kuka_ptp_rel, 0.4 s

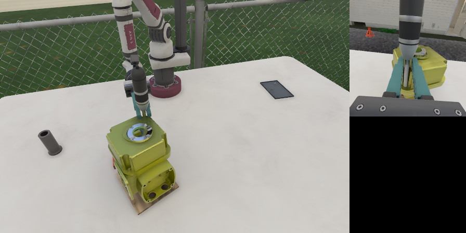R joints 36 34 144 111 96 -28, 426 -129 206, 99 4 -15, 4 -100 0, 17. Camera 866 -125 561, -74 15 -65, 22 97 -4

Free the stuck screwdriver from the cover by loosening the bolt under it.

PTP_REL {A1 -0.04, A2 -0.03, A3 0.12, A4 0.21, A5 0.02, A6 -0.11}
GRIP(0.0)
